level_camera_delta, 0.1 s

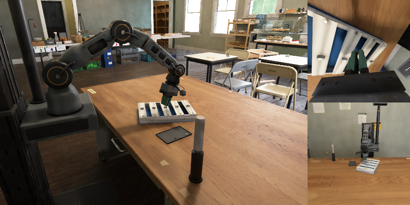R 55 416 1008, -31 94 -11, -67 -30 -68, 6. Base. Camera 514, -1 38 93, 100 2 0

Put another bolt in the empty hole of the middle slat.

R498499544486520482494 B500500500
